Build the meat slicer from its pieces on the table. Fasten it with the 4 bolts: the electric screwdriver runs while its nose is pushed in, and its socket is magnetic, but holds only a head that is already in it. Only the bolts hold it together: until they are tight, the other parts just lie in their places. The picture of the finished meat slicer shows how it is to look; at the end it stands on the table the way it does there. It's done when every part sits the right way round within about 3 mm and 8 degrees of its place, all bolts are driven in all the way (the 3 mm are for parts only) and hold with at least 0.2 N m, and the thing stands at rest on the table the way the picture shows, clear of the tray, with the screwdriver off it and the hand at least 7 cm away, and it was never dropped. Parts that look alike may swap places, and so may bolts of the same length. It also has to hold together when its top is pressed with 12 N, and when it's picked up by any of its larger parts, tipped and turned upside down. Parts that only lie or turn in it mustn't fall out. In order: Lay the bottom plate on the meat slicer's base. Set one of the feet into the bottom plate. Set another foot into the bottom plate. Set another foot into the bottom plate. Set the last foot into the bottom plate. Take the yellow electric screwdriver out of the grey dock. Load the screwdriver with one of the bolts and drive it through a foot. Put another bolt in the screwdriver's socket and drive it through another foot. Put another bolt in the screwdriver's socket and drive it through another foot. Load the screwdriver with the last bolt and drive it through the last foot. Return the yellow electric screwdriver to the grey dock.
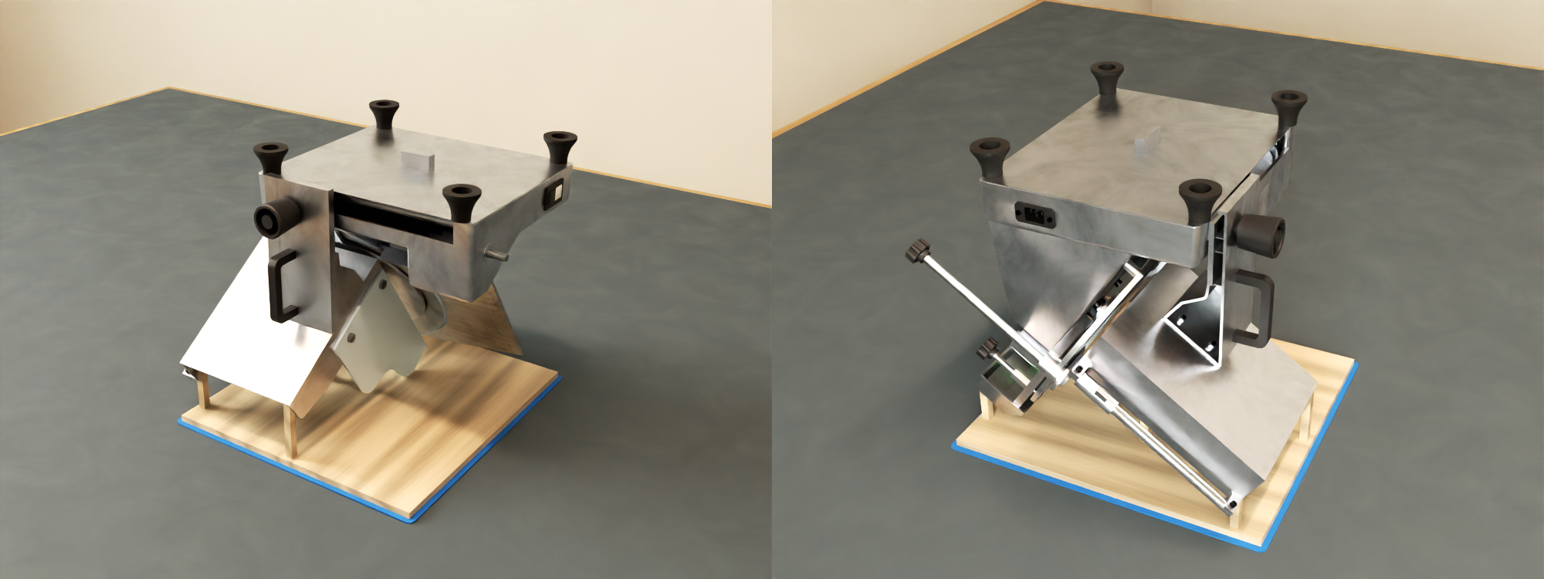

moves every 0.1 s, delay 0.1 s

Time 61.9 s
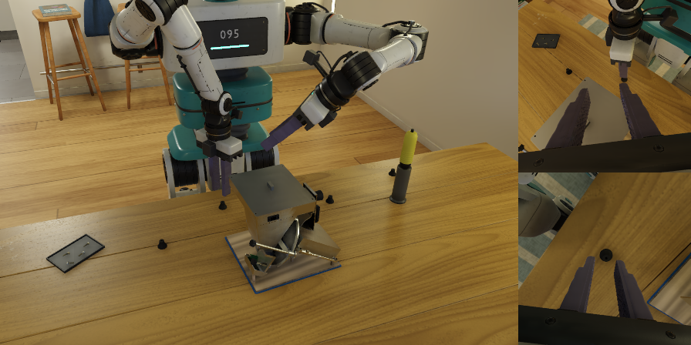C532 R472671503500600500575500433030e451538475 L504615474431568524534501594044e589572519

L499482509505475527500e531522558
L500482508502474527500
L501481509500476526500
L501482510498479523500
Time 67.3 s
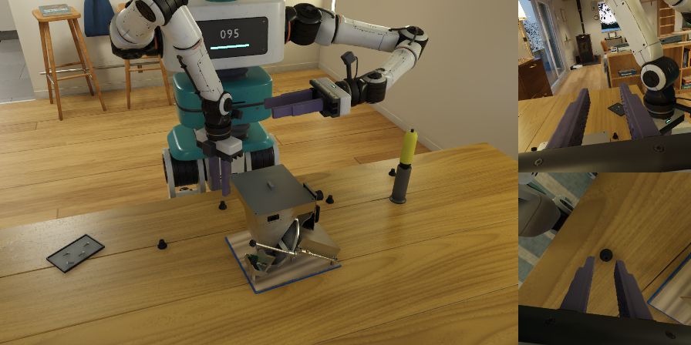C532 R472672503500600500575500433030e451538475 L504600483405507469469500595044e607586568

R501511499e497517489
R501513499e495521487
R501514499e493523486
R501513499e494521489
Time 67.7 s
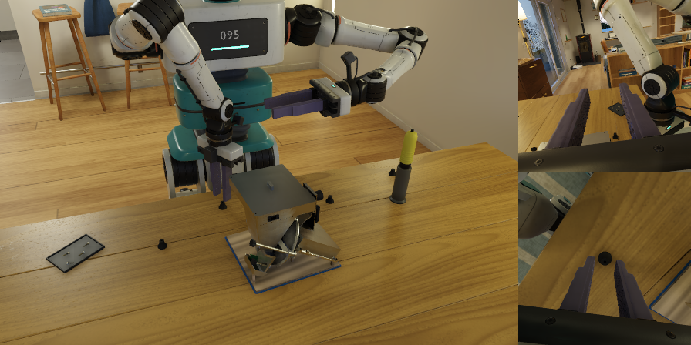C532 R473677503500600500574500433030e449546470 L504600483405507469469500595044e607587568

R500510500e494516492
R500505500e494512493 Le500497499
R500503500
Re493508494
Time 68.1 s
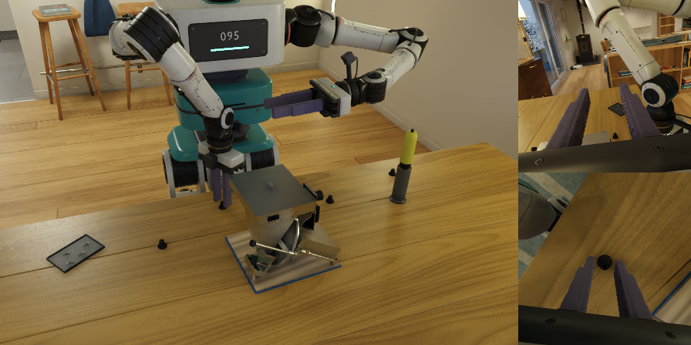C532 R473681503500600500574500433030e446554466 L504600483405507469469500595044e607586568

hold
hold
hold
R500500500500500500497
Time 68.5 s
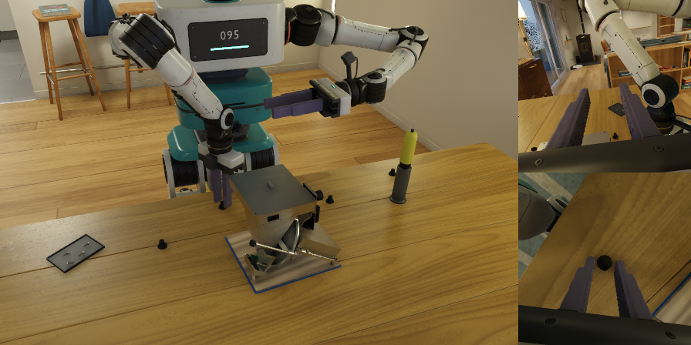C532 R473681503500600500574500433030e444556464 L504600483405507469469500595044e607586568

hold
hold
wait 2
R500500500500500500497
hold
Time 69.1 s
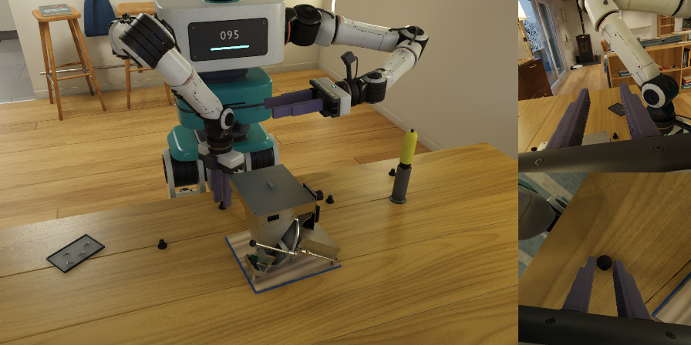C532 R473681503500600500574500433027e444556464 L504600483405507469469500595044e607586568

R500500500500500500497
hold
R500500500500500500497
hold
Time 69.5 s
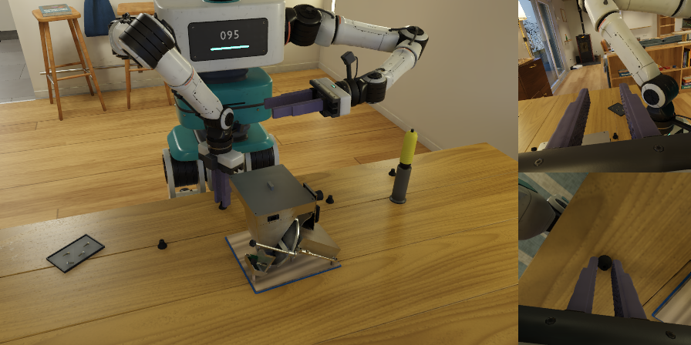C532 R473681503500600500574500433021e444556464 L504600483405507469469500595044e607586568

R500500500500500500497
hold
R500500500500500500497
hold
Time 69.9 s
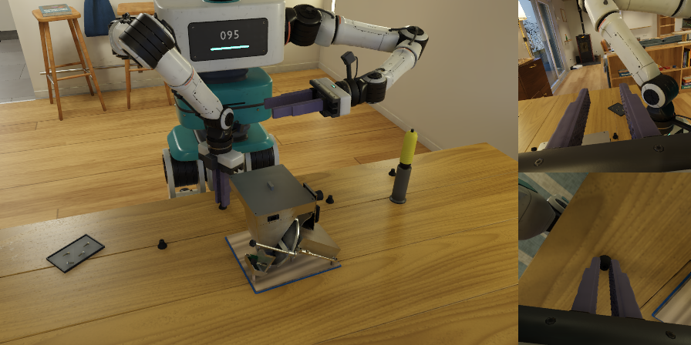C532 R473681503500600500574500433015e444556464 L504600483405507469469500595044e607586568

R500501500500500500497
hold
R500500500
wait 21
R500498500e494503497
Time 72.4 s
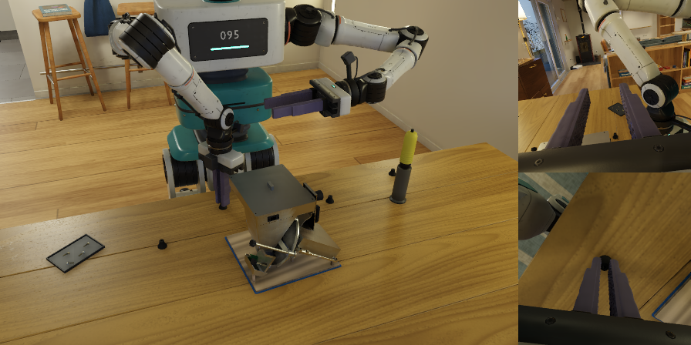C532 R473681503500600500574500433012e444556464 L504600483405507469469500595044e607586568

R500496500
R500490500501500499500e484500493
R501482500502501497500
R501474500506503494500e460491490
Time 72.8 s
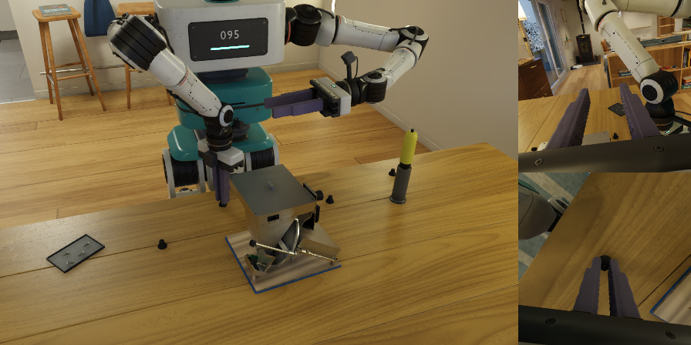C532 R473678503501600501574500433012e440557463 L504599483405507469469500595044e607586568

R503467499510504491500e442490490
R504460498514507487500
R506455497517508483500
R509452494519509479500
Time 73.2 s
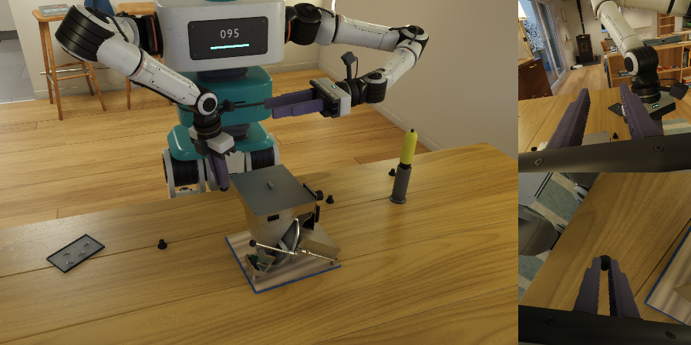C532 R474662502518597516568500427012e417551460 L504600483405507469469500595044e607586567

R511450490520511477500
R511449487519511475500
R511448485518510474500
R511448483518510474500
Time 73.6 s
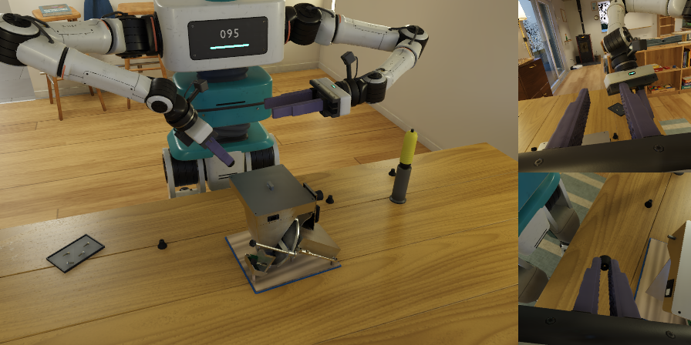C532 R479640497553577535556499417012e378557468 L504600483405507469469500595044e607586568

R512448480517511473500
R512449478515511472500
R513451476514510472500
R515456477512509475500
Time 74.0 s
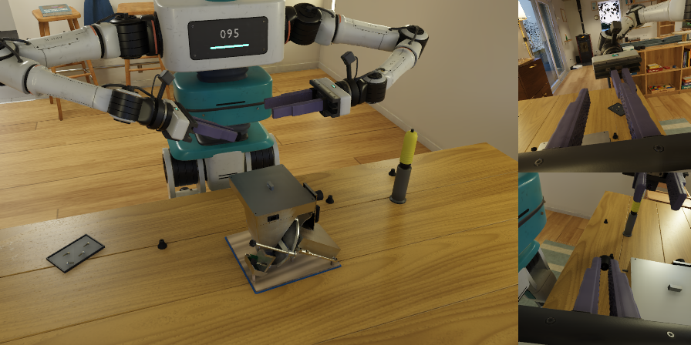C532 R484618489583540538541499409012e358572482 L504600483405507469469500595044e607586568

R517462479509508479500 L500500500
R516470484506506484500
R514478490504504489500
R510487494503503494500
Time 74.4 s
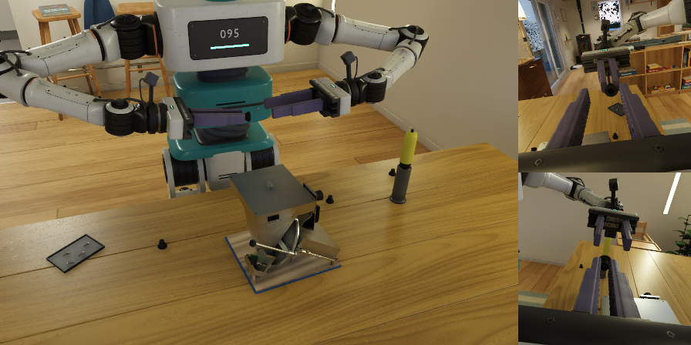C532 R490602481594512532532499405012e357580484 L504600483405507469469500595044e607585568

R506494497
R504498499
R502499500500500499500
hold
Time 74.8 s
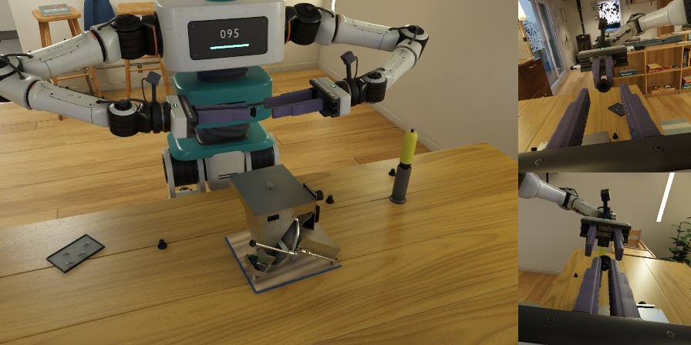C532 R493600479595508530530500405012e358582482 L504600483405507469469500595044e607585568

hold
hold
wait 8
L498500499
L495500498
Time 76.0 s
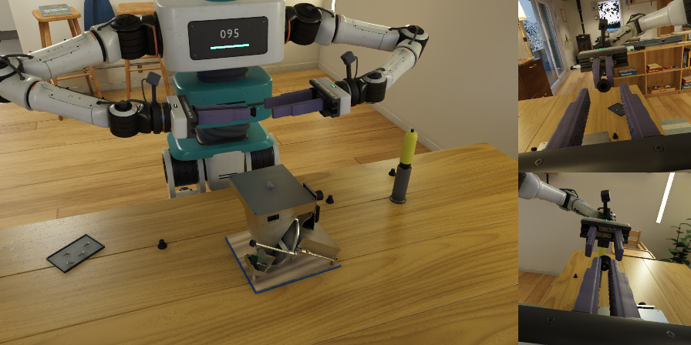C532 R492600479595507530530500405012e358582482 L504600483405507469469500595044e607586568

L491500497
L488500496
L486501494
L486501495
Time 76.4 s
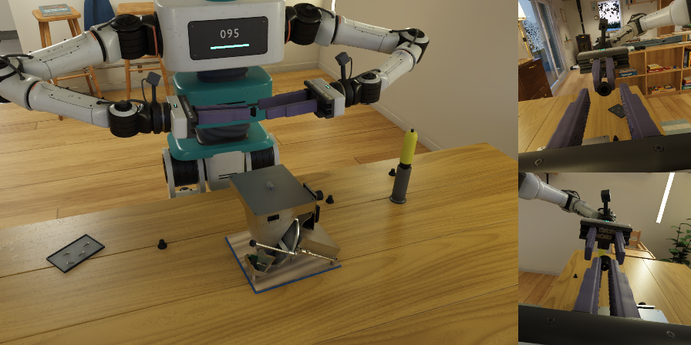C532 R492600479595507530530500405012e358582482 L500600482405507469469500595044e607587564

L488501496
L492501497
L495501498
hold
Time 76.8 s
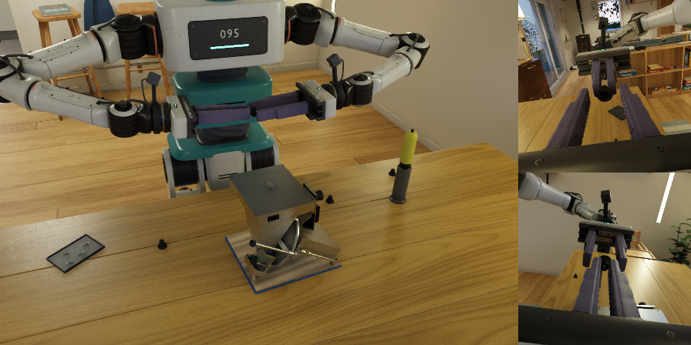C532 R492600479595507530530500405012e358582482 L495600480405507469469500595044e606589559

L499500499
L499500500500500500497
hold
hold
hold
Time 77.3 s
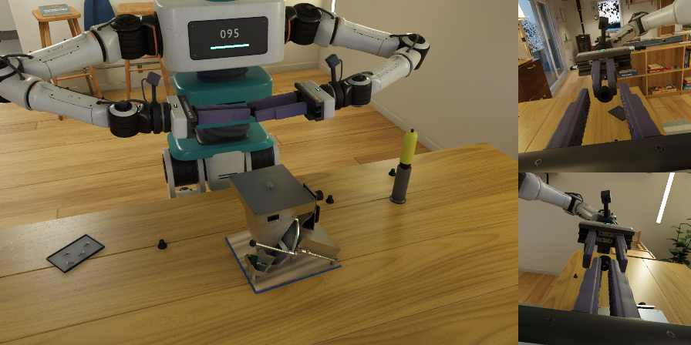C532 R492600479595507530530500405012e358582482 L494600480405507469469500595044e606589559

hold
L500500500500500500497
hold
L500500500500500500497
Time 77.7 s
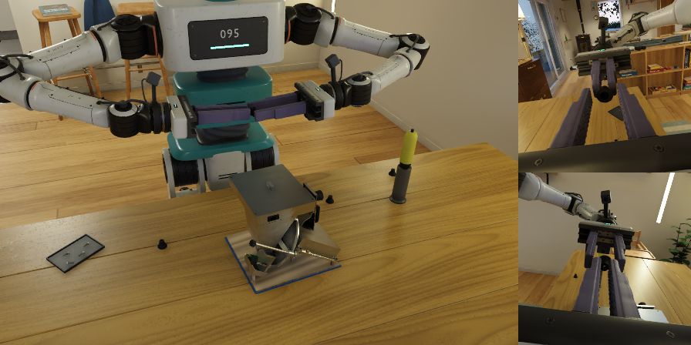C532 R492600479595507530530500405012e358582482 L494600480405507469469500595038e606589559

hold
L500500500500500500497
hold
L500500500500500500497
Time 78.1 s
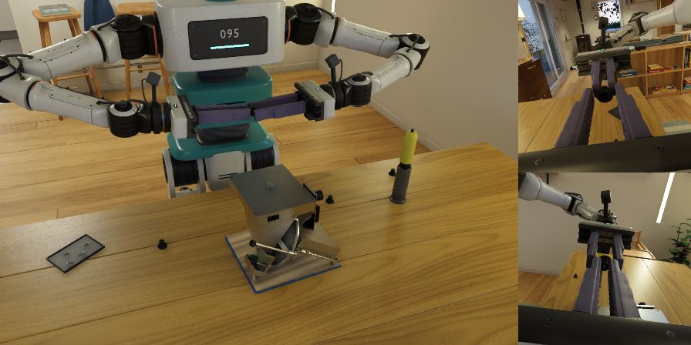C532 R492600479595507530530500405012e358582482 L494600480405507469469500595032e606589559

hold
L500500500500500500497
hold
L500500500500500500497
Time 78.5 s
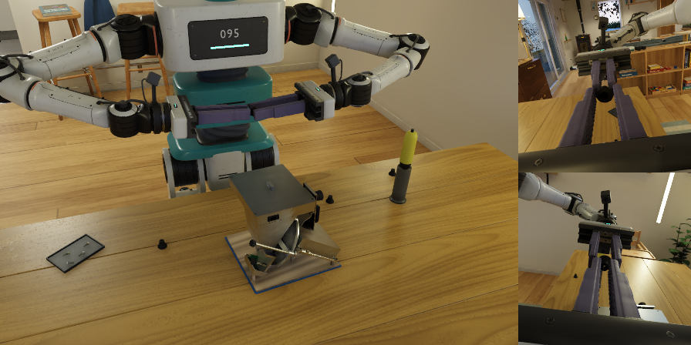C532 R492600479595507530530500405012e358582482 L494600480405507469469500595026e606589559

hold
L500500500500500500497
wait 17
R500500500500500500518
hold
hold
hold
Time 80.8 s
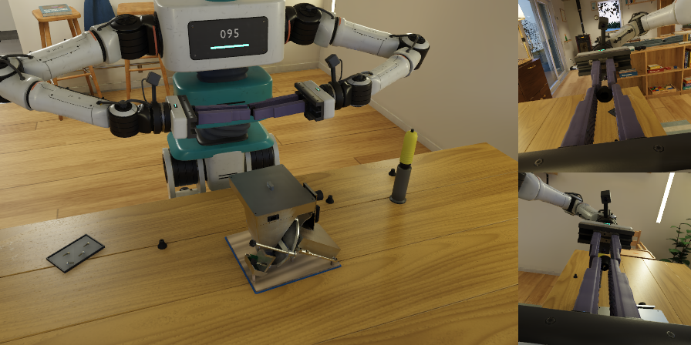C532 R492600479595507530530500405012e358582482 L494600480405507469469500595023e606589559

hold
hold
L501500500
R497500499 L502500500
R494499499 L505500500
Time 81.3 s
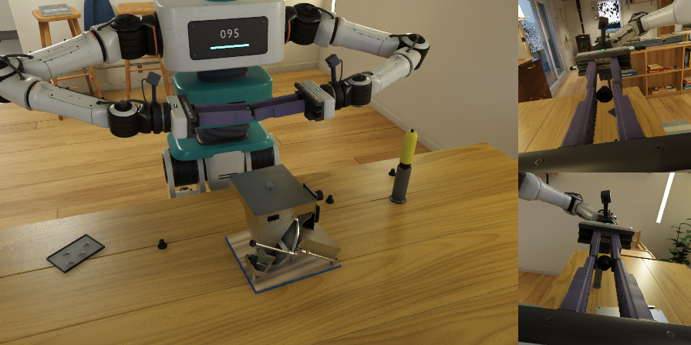C532 R492600479595507530530500405030e358582482 L495600480405507469469500595023e606589559

R489499497 L510502499501500497500
R484501496499499502500e491491509 L514504497502500494500
R475507493498498505500 L517507493504500488500
R469513491497496509500 L521511489506501481500
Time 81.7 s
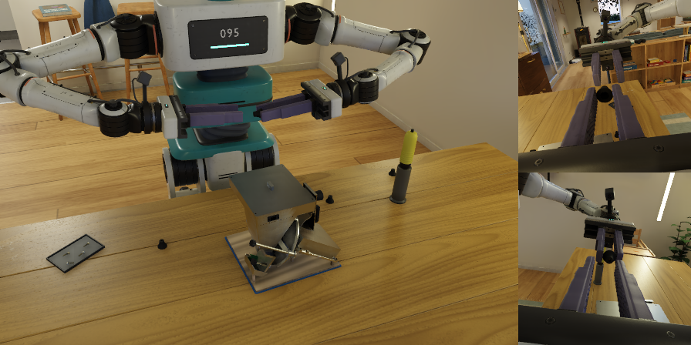C532 R486600478595509531531500405030e355580485 L499601479406514470469500595023e606586560

R465523490494494516500 L523516484509501473500
R464532491491492521500 L523519479511500467500
R463541490489490526500 L524521476512499463500
R463547489487489529500 L525521475513499462500
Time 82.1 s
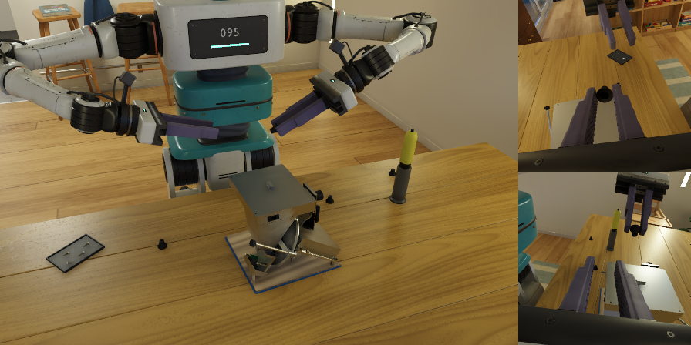C532 R473609475588531536538499408030e351575490 L508607473417549474470500596023e606574552

R464551489485489529500 L525521475513499461500e471456444
R465552489483489529500e511490486 L524520476513500461500
R466553489482488528500 L522518476512500462500e451461443
R468552489480488527500e515490483 L520518476511500464500
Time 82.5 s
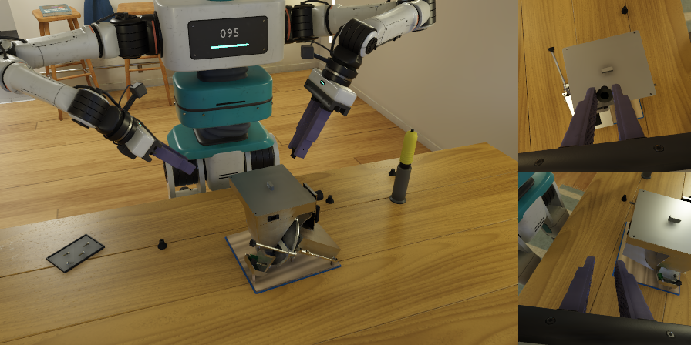C532 R456633469555575536555500416030e355573486 L520617460464593489469500595023e594555529

R470553490480489526500 L517520478510500469500e444485453
R472549488479489524500e519493482 L514517480508500475500
R475548489480490522500 L510519486506500483500
R481541489482492517500 L506515490503501490500
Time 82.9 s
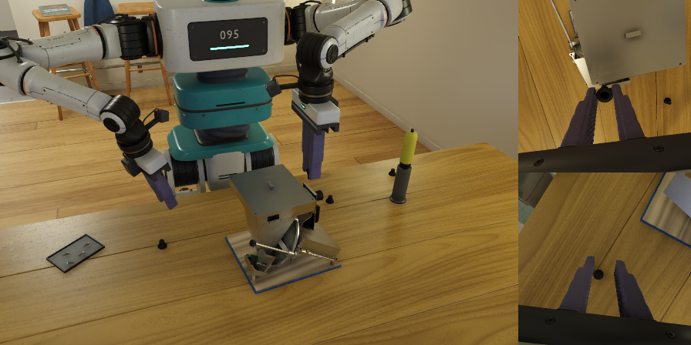C532 R443656465518597517568500427030e361571479 L527624451506600502469500595023e572547509

R486535494487494512500 L503513496
R490526496491496508500 L500507498500500499500
R495517498
R498510499499499501500 L499502500
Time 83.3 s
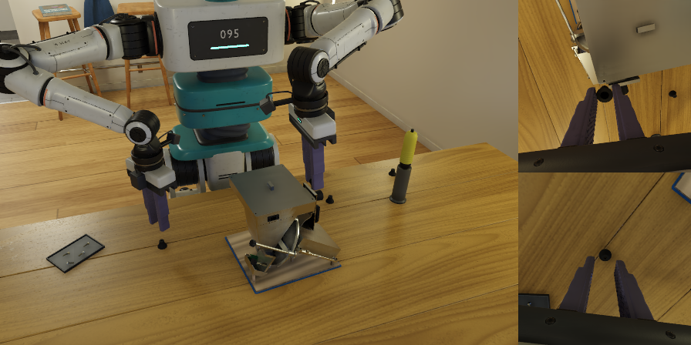C532 R437670463501600500574500433030e368573473 L529629449512599504469500595023e566549505

hold
R500501500
hold
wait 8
L500502501
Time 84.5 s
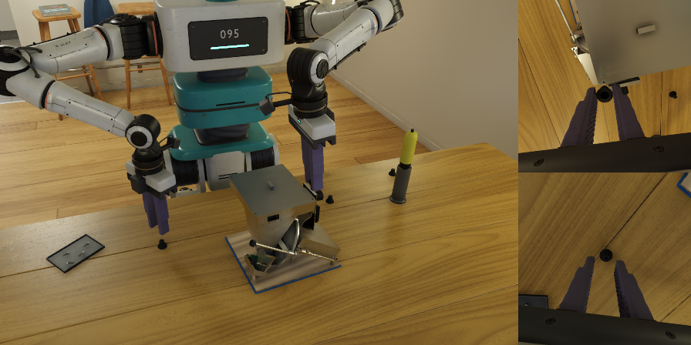C532 R437671462500600500574500433030e368574472 L529629449512599504469500595023e566549505

L500504501
L499507500
L499509499
L500510499
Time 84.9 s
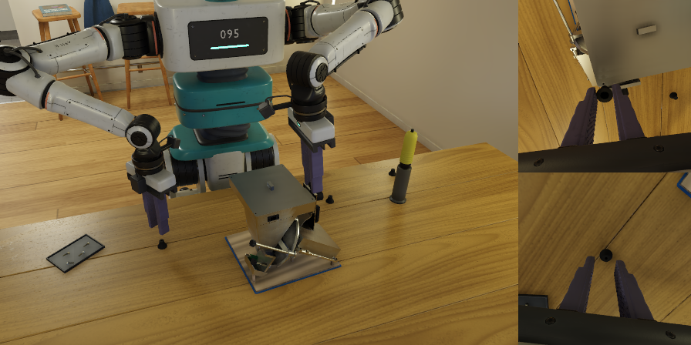C532 R437671462500600500574500433030e368574472 L528631449512599504469500595023e566550505

L500509499
L500508499
L500505500
L500503500
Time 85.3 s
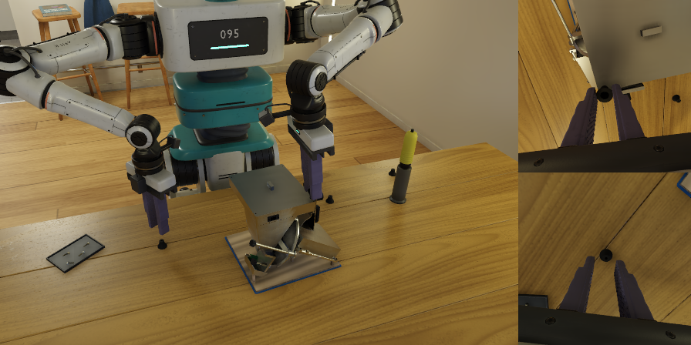C532 R437671462500600500574500433030e368574472 L528635449512599504469500595023e565552504

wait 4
L500500500
hold
hold
L500500500500500500513
hold
hold
hold
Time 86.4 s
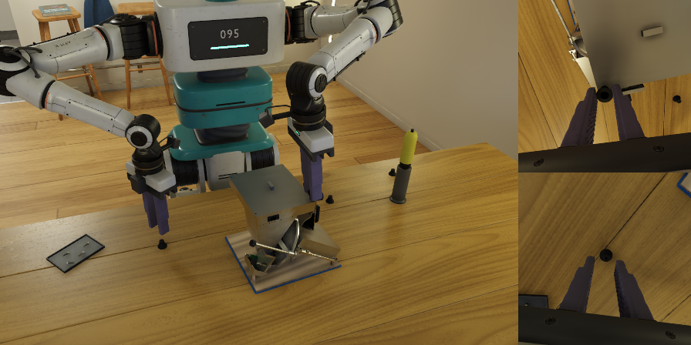C532 R437671462501600500574500433030e368574472 L528635449512599504469500595023e566552504

hold
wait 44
L500499500
L500497500
L500492500
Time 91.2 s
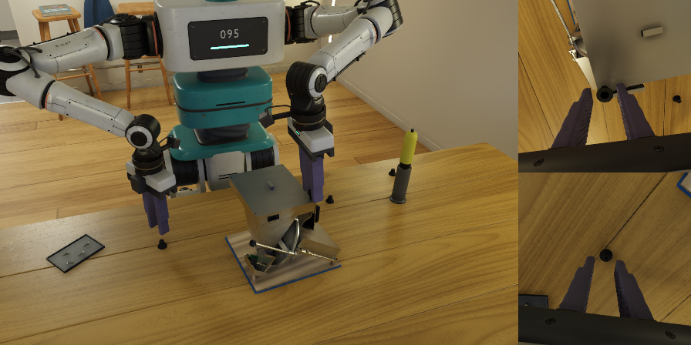C532 R437671462500600500574500433030e368574472 L528635449512599504469500595036e566552504

L500488502500500501508
L498484505499500504500
L495480508497500508500
L492478511495500514500
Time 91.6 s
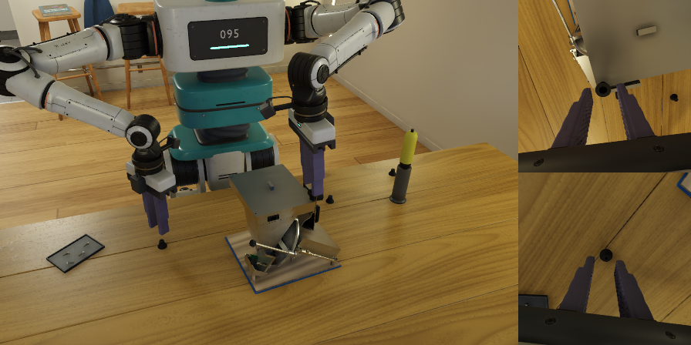C532 R437671462501600500574500433030e368574472 L528631449511599504469500595036e567550505

L489478515493500521500
L486480519492500527500
L485480521490500532500
L484481522489501534500
